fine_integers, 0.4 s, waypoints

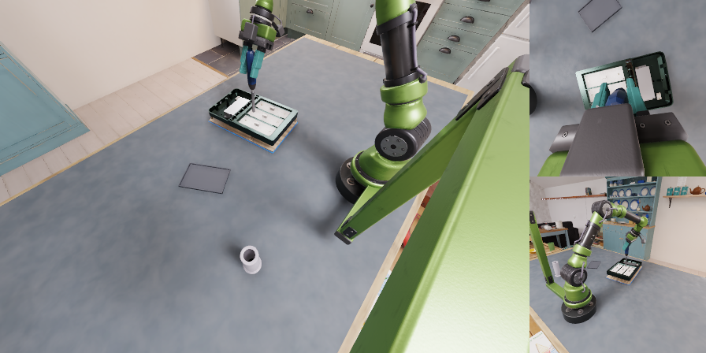R 468 30 214, -4 49 -87, 100 9 1, 33. Camera 27 448 533, 36 -41 -84, -75 -67 0
46751,3035,21425,-18334,-20106,-4921,3259

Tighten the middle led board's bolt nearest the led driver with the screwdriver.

46745,3044,21179,-18326,-20109,-4923,15
